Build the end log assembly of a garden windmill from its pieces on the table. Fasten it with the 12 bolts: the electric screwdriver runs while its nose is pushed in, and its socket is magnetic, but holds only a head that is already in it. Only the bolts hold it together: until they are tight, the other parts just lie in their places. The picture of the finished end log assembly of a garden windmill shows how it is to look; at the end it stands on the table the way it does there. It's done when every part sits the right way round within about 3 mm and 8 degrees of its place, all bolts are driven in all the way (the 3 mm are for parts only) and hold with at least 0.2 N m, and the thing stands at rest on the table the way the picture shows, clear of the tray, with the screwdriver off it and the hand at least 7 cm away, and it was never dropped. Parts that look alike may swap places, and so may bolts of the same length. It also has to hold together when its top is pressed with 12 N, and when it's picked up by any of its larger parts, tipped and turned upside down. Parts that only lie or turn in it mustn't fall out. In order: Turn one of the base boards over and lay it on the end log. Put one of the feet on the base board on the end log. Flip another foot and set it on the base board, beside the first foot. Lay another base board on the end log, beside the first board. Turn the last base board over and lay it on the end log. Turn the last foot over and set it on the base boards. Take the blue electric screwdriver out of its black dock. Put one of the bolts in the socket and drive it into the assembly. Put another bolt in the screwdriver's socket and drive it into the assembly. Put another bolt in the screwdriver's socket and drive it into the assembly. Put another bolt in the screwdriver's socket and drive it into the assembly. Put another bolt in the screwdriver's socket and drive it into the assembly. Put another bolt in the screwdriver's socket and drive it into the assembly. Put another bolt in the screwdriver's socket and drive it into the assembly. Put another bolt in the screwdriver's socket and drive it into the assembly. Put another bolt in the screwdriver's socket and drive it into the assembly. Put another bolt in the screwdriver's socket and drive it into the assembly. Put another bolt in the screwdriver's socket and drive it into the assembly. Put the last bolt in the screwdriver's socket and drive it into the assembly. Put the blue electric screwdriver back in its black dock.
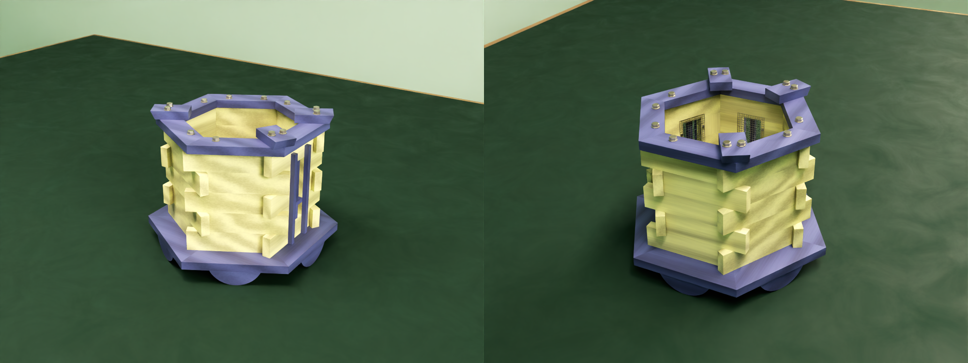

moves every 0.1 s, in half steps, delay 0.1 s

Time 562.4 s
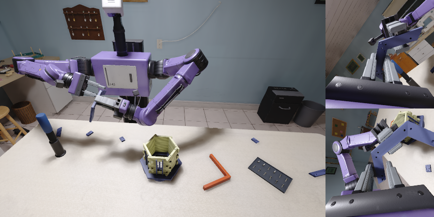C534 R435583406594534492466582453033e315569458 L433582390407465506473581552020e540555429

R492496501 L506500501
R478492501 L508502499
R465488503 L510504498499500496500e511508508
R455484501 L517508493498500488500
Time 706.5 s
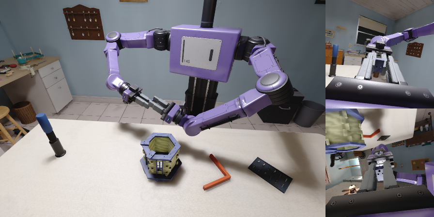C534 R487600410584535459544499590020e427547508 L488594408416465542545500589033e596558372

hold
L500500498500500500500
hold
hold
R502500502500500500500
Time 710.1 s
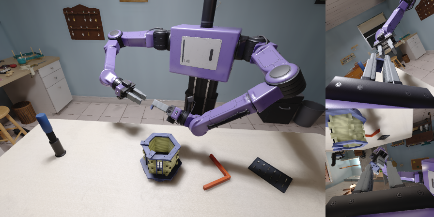C534 R478596415584535458545498589034e428545515 L492593403413476543515571569019e600550370

L504502484431486518500
L504504484431488518500
L504502484431490516500e506466499
Re500504502 L504504484431492516500
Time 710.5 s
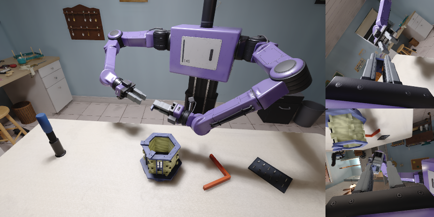C534 R478596415584535458545498589034e428545515 L493593400411485544502593537019e602546369

L506504487431494514500e504462499
Re501514504 L508508487433494514500
L506504489433496512500e504460501
L506508489434498510500
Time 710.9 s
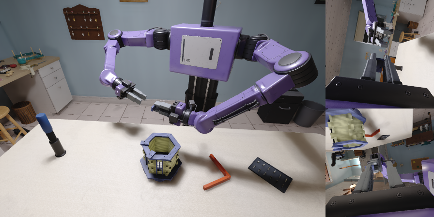C534 R478596415584535458545498589034e428545515 L494594398411495544494600498019e603541369

L504506486434500510500
L506506487434504510500
L506508487434506510500
L508510487434506508500
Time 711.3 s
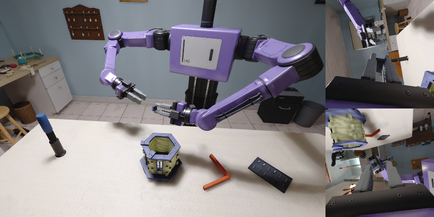C534 R478596415584535458545498589034e428546515 L494595396411507544488591461019e604535369

L506510487434508508500e497462506
L506508487434510506500
L506510489434514506500
L506510489435514504500
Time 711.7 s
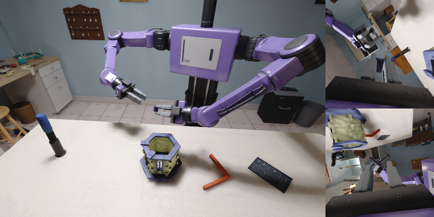C534 R478596415584535458545498589034e428546515 L496596394412520544481570431019e604529370

L506512487435516504500
L506512485435518502500
L506514485435522502500e481454515
L506512485435524500500
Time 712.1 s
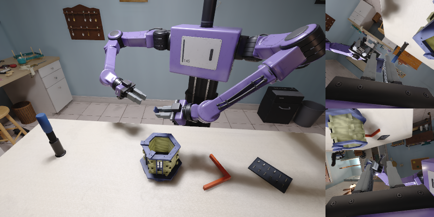C534 R478596415584535458545498589034e428546515 L497598392416534542472539412019e603523371

L508514485435526500500
L508512485436528498500
L510516485438532497500
L508514485438534495500
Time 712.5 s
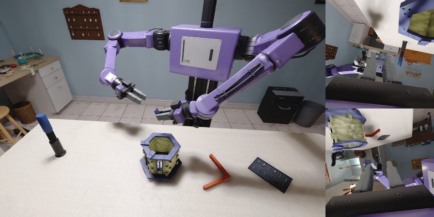C534 R478596415584535458545498589034e428546515 L498600390422549539458505409019e599516374

L508516485440536495500
L508514485440538493500
L508516485443540491500e447452541
L509516483443542489500
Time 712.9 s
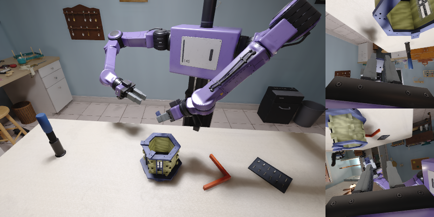C534 R478596415584535458545498589034e428546515 L499603387431564535440478423019e594508379

L511518483445546488500
L511518483447548488500
L511516481449550486500
L511514483452550485500
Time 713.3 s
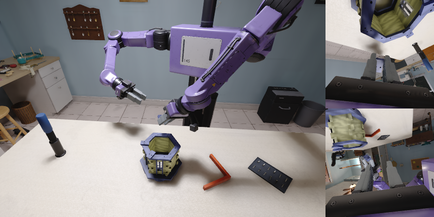C534 R478596415584535458545498589034e428546515 L501606384445578529421462451019e584501386

L513514482454550483500e436476561
L513514484459550480500
L513514484461552478500
L512514486463552478500e455498542
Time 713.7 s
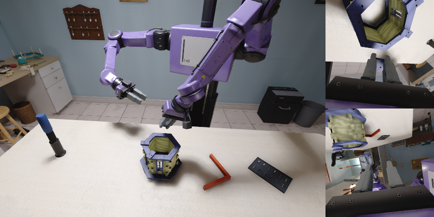C534 R478596415584535458545498589034e428546515 L503608381460589521408462486019e574497395

L512516486465554476500e466504527
L512516486469554475500e473510516
L512514486472554473500e472514512
L512514486474552472500e475518506
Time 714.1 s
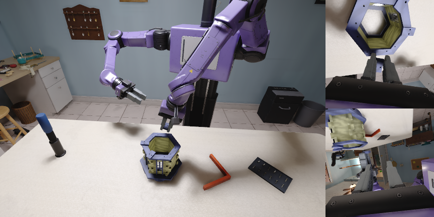C534 R478596415584535458545499589034e428546515 L505610379478597512405476522019e567498401

L512516488478548474500e480520501
L510518487481540477500e482522497
L510520489487532482500
L509522493490522486500e489522492
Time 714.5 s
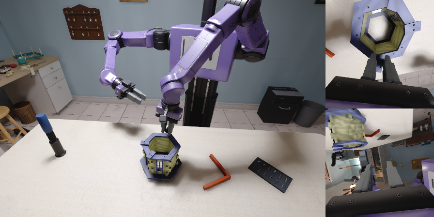C534 R478596415584535458545498589034e428545515 L506613377495600504413494549019e564501401

L505522497495514491500
L502520498
L498512498e502512488
hold
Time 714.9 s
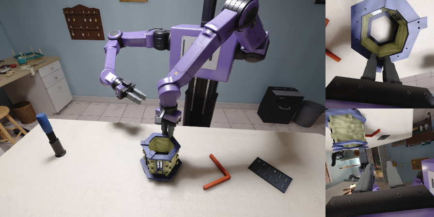C534 R478596415584535458545498589034e428546515 L507617376501600501417500556019e562504400

L500502500
hold
hold
hold
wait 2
